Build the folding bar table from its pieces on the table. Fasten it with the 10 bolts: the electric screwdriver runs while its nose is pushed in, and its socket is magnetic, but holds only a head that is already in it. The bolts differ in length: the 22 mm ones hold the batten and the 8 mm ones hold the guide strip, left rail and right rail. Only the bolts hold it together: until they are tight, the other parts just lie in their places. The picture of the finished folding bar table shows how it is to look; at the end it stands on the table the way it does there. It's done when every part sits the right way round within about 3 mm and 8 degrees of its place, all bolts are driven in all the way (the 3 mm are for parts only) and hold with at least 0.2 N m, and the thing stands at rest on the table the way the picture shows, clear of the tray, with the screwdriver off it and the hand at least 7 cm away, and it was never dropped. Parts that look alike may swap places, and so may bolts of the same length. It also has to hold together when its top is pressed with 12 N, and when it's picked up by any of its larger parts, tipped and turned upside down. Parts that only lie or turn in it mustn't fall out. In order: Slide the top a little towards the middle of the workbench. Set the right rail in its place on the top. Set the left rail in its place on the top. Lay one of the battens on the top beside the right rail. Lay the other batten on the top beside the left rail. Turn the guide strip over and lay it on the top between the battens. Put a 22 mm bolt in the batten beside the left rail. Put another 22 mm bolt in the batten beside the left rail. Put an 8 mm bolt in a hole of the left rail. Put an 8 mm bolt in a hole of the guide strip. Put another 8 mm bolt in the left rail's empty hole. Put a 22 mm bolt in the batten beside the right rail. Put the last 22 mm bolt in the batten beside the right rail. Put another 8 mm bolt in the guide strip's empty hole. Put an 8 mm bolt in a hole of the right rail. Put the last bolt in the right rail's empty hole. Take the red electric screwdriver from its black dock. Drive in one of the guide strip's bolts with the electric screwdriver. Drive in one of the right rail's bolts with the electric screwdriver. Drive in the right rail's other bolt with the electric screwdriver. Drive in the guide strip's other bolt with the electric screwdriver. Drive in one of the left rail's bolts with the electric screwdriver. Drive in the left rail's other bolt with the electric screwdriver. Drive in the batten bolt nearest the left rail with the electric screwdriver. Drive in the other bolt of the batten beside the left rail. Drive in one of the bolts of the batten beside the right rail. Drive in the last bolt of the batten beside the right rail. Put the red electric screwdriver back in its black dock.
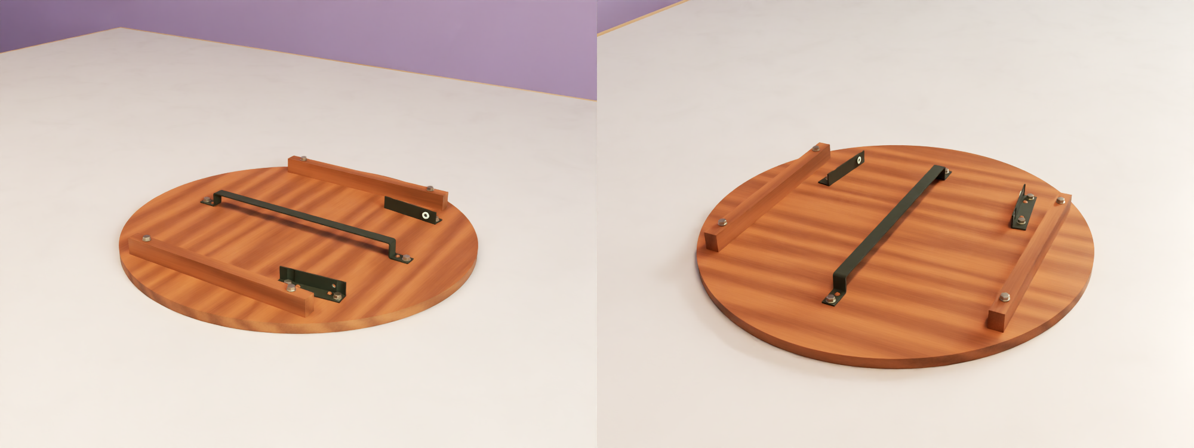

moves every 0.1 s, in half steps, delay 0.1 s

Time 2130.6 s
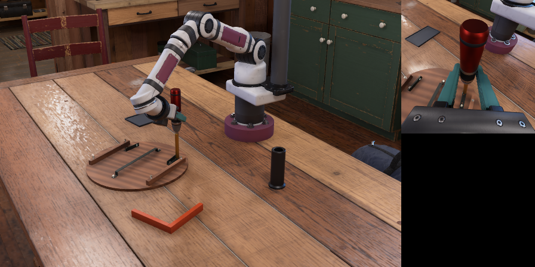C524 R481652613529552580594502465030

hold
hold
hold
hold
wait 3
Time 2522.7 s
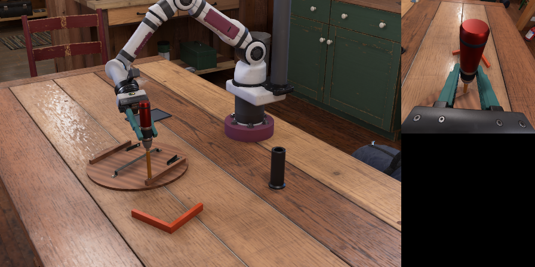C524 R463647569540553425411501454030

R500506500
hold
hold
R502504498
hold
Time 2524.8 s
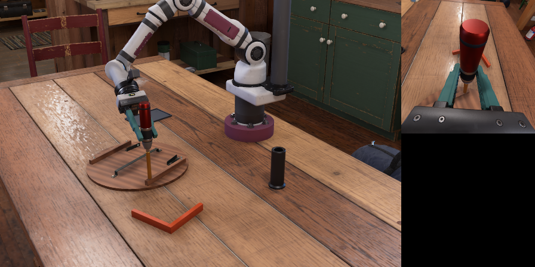C524 R463648569540553425411501454030

R500504500
hold
hold
R502504500
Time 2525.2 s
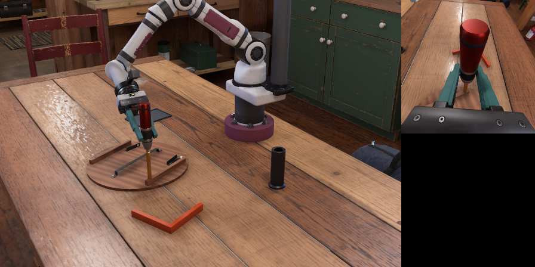C524 R463648569540553425411501454030

hold
hold
R500506498
hold
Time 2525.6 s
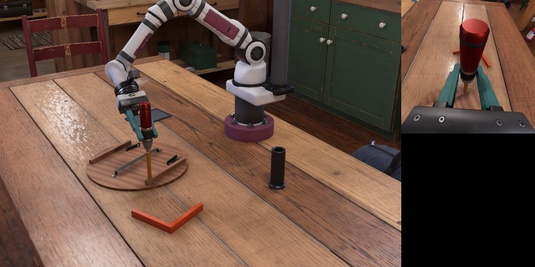C524 R463648569540553425412500453030

hold
R500504500
hold
hold
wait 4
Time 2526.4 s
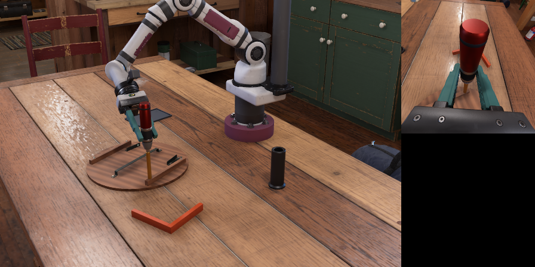C524 R463648569540553425411501453030

hold
hold
hold
hold
hold
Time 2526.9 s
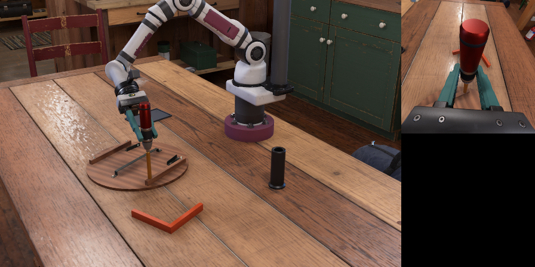C524 R463648569540553425411501453030

hold
hold
hold
hold
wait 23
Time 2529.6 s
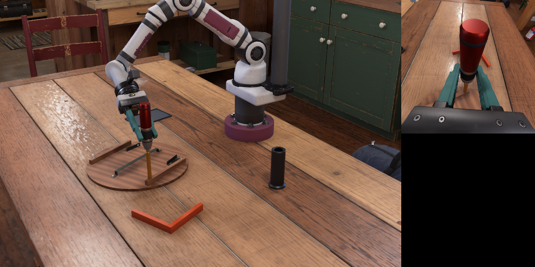C524 R463648569540553425411501454030

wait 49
R500502498
R500496498
R504496499501500504500
R512500500500500510500
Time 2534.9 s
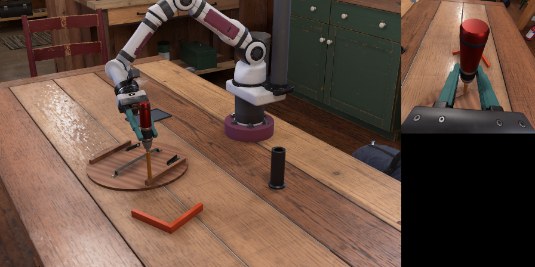C524 R463648569540553425411500454030

R518500501499500518500
R524500502500498522500
R528502501500498524500
R530504501500500524500
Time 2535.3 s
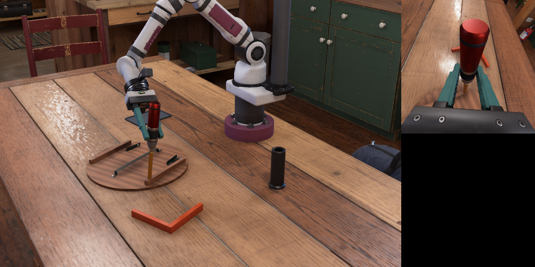C524 R468648569531558425412487454030

R530506501502498525500
R530508501502498525500
R528508501502498523500
R524508502503498519500
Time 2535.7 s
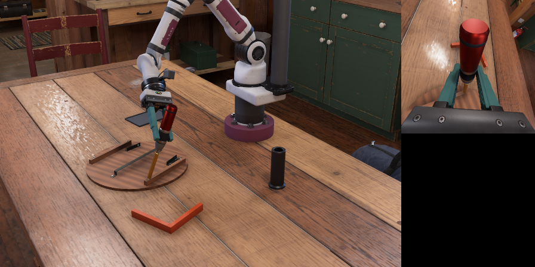C524 R474650569518563424417469454030

R518504503502498513500
R514500503503500507500
R509488504
R505472507498498498500
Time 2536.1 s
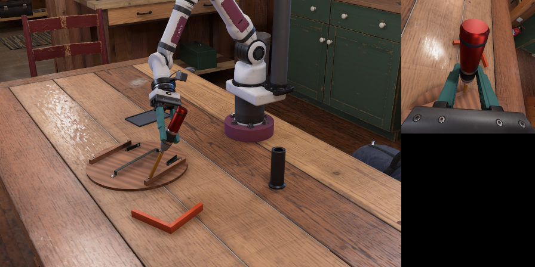C524 R478650569512566426420462453030

R508470524500494490500
R514476545502490478500
R520482560503488470500
R520486567504486468500
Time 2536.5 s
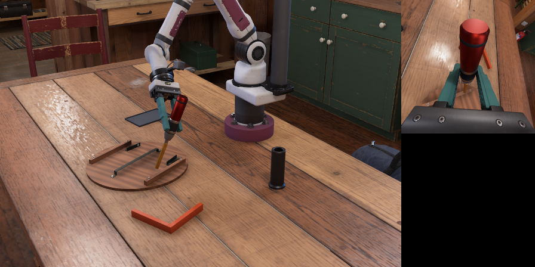C524 R480645577523564427419471449030

R518490566504484466500
R518494566504484466500
R518498560505488470500
R515498550505490474500
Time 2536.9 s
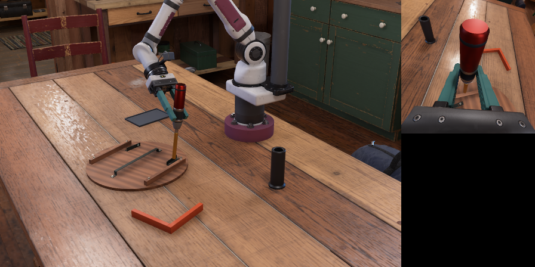C524 R484643591545558432420492440030

R508496532503492484500
R504498513
R502500502500498498500
hold
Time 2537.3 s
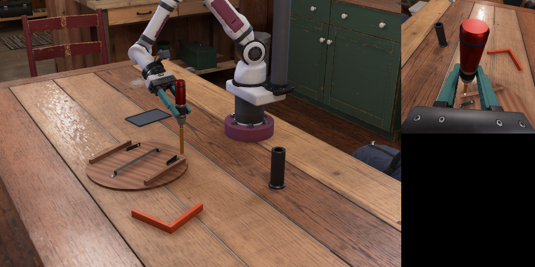C524 R486642597553554435422500437030

hold
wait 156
R495504503498496500500
R493508505498494500500
R493510503500496498500
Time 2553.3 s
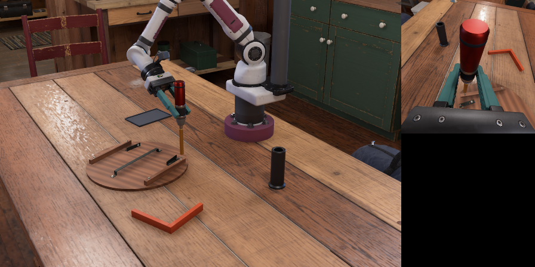C524 R485643597555553436424500435030

R495510503
hold
R498500502500500502500
hold
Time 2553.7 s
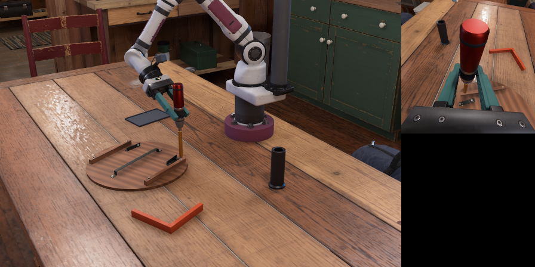C524 R485645598556553437425501434030

R500500500
hold
hold
R500498500
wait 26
R500498500500496500500
R500498500500494500500
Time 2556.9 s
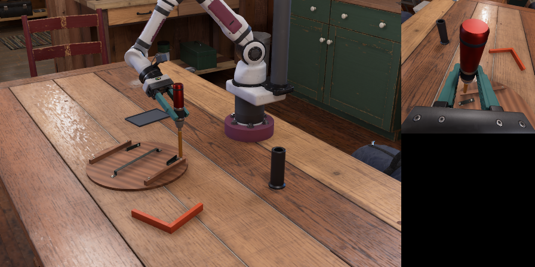C524 R485645598556554437425500434030

R500500500
hold
hold
hold
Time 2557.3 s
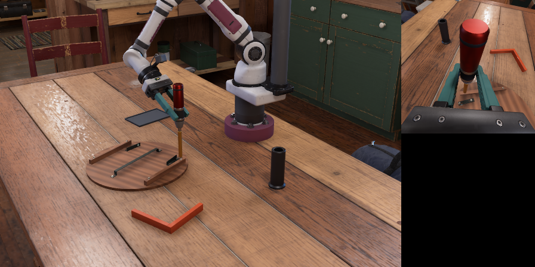C524 R485645598557554438427500432030

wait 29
R500498500500498500500
R502498500
R502500500500498500500
hold
hold
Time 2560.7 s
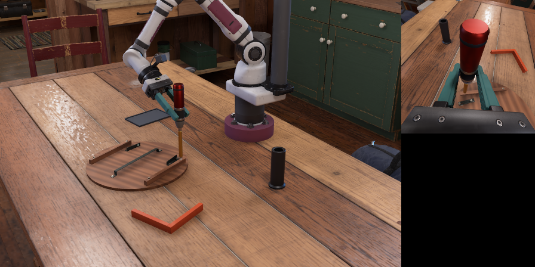C524 R485645598558554439427500431030

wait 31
R500502500
R500504500
R500504500
R500506500
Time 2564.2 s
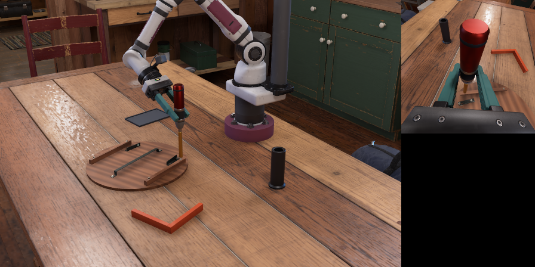C524 R485646598558554439428501431030

R500508500
R500508500
R500508500
R500508500
